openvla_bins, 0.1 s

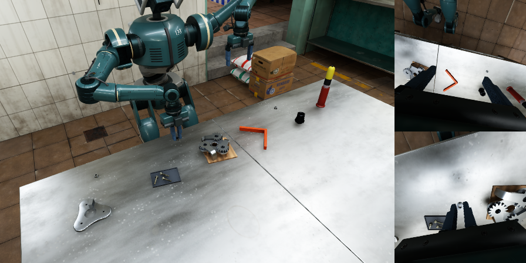R -88 22 1135, 6 83 56, 87 -31 37, 16. L 196 -336 1241, 3 79 62, 87 -32 37, 110. Base. Camera 806, -3 -79 -62

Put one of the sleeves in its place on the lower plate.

145 123 130 125 129 127 0 128 128 128 128 128 128 255 128 128 128
